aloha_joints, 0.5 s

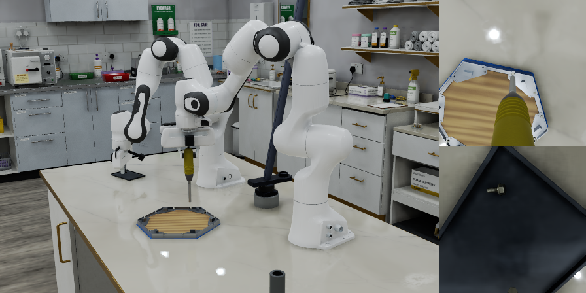R joints -62 23 13 145 -21 13 5, 373 -673 30, 0 0 -100, 56 83 0, 2. L joints -32 7 94 136 -9 44 -38, 295 -78 226, 0 -2 -100, -96 30 0, 34. Camera 1062 1658 707, -45 -86 -23, -89 46 -2
[-0.559, 0.129, 1.635, 2.381, -0.165, 0.761, -0.672, 0.42, -1.082, 0.403, 0.223, 2.533, -0.371, 0.234, 0.080, 0.02]

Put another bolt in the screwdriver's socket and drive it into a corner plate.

[-0.562, 0.127, 1.639, 2.379, -0.165, 0.764, -0.667, 0.34, -1.145, 0.349, 0.324, 2.554, -0.265, 0.318, 0.045, 0.00]
